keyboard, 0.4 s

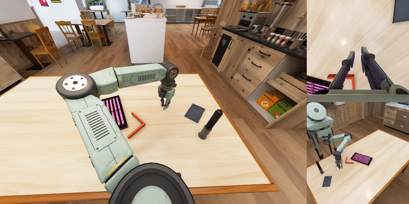R 70 482 449, -2 100 1, 71 2 -71, 18. Base. Head -2 45. Camera 568, 0 71 71, 100 0 0

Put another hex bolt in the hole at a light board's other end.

> d81 f13 w19 k1 e20 l1
